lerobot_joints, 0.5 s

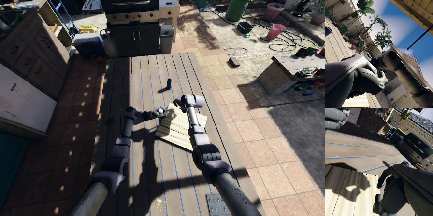R joints 42 -8 45 17 -57 -39, 675 -125 822, 0 1 -100, 79 61 0, 5, tips 15 32 108, 22 61 110, 5 44 74, -11 40 66, -27 38 59. L joints 33 -4 50 95 -84 -8, 529 -41 956, -53 -84 11, -85 52 -8, 0, tips 36 -60 104, 21 -35 71, 5 -34 70, -10 -30 65, -26 -32 58. Torso joints 573. Base. Head 0 60. Camera 227 0 1590, 50 0 -87, 0 -100 0
{"right_j1.pos": 42.0, "right_j2.pos": -7.8, "right_j3.pos": 45.4, "right_j4.pos": 16.5, "right_j5.pos": -57.3, "right_j6.pos": -39.2, "right_grip.pos": 6, "right_thumb_x.pos": 15.3, "right_thumb_y.pos": 31.8, "right_thumb_z.pos": 108.5, "right_index_x.pos": 22.1, "right_index_y.pos": 60.9, "right_index_z.pos": 109.6, "right_middle_x.pos": 5.0, "right_middle_y.pos": 43.5, "right_middle_z.pos": 73.8, "right_ring_x.pos": -11.3, "right_ring_y.pos": 40.4, "right_ring_z.pos": 65.8, "right_little_x.pos": -27.1, "right_little_y.pos": 37.8, "right_little_z.pos": 59.4, "left_j1.pos": 32.5, "left_j2.pos": -3.9, "left_j3.pos": 50.1, "left_j4.pos": 95.4, "left_j5.pos": -83.6, "left_j6.pos": -8.3, "left_grip.pos": 0, "left_thumb_x.pos": 35.7, "left_thumb_y.pos": -60.3, "left_thumb_z.pos": 104.5, "left_index_x.pos": 20.8, "left_index_y.pos": -35.2, "left_index_z.pos": 71.3, "left_middle_x.pos": 5.0, "left_middle_y.pos": -34.3, "left_middle_z.pos": 70.4, "left_ring_x.pos": -10.5, "left_ring_y.pos": -30.4, "left_ring_z.pos": 64.9, "left_little_x.pos": -25.8, "left_little_y.pos": -31.6, "left_little_z.pos": 58.4, "t1.pos": 573.5, "forward.pos": 0.0, "left.pos": 0.0, "turn_left.pos": 0.0, "pan.pos": -0.1, "tilt.pos": 60.0}

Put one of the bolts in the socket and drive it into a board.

{"right_j1.pos": 42.0, "right_j2.pos": -7.8, "right_j3.pos": 45.5, "right_j4.pos": 16.5, "right_j5.pos": -57.4, "right_j6.pos": -39.2, "right_grip.pos": 5, "right_thumb_x.pos": 15.0, "right_thumb_y.pos": 31.7, "right_thumb_z.pos": 108.6, "right_index_x.pos": 21.9, "right_index_y.pos": 60.9, "right_index_z.pos": 109.9, "right_middle_x.pos": 5.0, "right_middle_y.pos": 43.7, "right_middle_z.pos": 73.0, "right_ring_x.pos": -11.4, "right_ring_y.pos": 40.5, "right_ring_z.pos": 65.5, "right_little_x.pos": -27.3, "right_little_y.pos": 37.5, "right_little_z.pos": 58.8, "left_j1.pos": 32.6, "left_j2.pos": -3.8, "left_j3.pos": 49.3, "left_j4.pos": 95.7, "left_j5.pos": -83.7, "left_j6.pos": -8.7, "left_grip.pos": 0, "left_thumb_x.pos": 34.7, "left_thumb_y.pos": -63.6, "left_thumb_z.pos": 102.9, "left_index_x.pos": 21.8, "left_index_y.pos": -44.0, "left_index_z.pos": 55.6, "left_middle_x.pos": 5.0, "left_middle_y.pos": -43.2, "left_middle_z.pos": 57.4, "left_ring_x.pos": -11.5, "left_ring_y.pos": -43.6, "left_ring_z.pos": 54.2, "left_little_x.pos": -27.8, "left_little_y.pos": -40.7, "left_little_z.pos": 47.6, "t1.pos": 573.3, "forward.pos": 0.0, "left.pos": 0.0, "turn_left.pos": 0.0, "pan.pos": -0.1, "tilt.pos": 60.0}
